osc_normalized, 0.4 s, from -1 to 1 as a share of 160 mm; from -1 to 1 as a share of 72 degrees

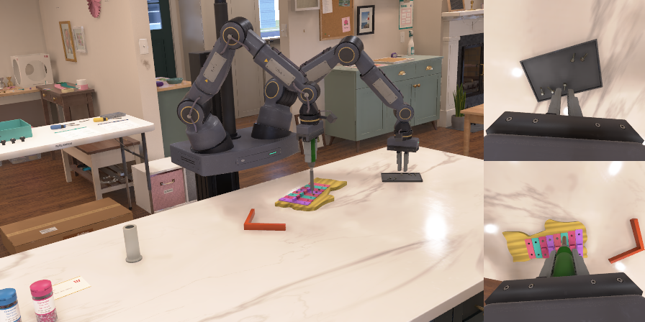R 443 26 927, -1 0 -100, 35 -94 0, 29. L 465 474 791, 0 0 -100, -91 -41 0, 12. Base. Camera 1759 -1112 1434, -80 52 -28, 56 83 -7

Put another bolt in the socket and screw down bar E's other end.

[-0.035, -0.011, -0.049, 0.000, 0.000, 0.000, 1.00, 0.000, 0.000, 0.000, 0.000, 0.000, 0.000, 0.79, 0.000, 0.000, 0.000]
